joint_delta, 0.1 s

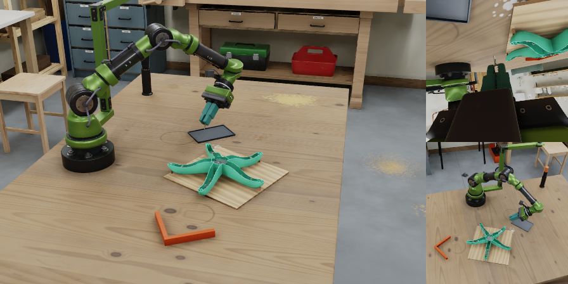R joints -40 52 2 71 -71 131 -70, 344 193 100, -28 -73 -62, 93 -36 0, 6. Camera 788 -1380 809, -23 87 -44, 97 25 -1

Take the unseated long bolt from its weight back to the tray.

R463495506519469479481494
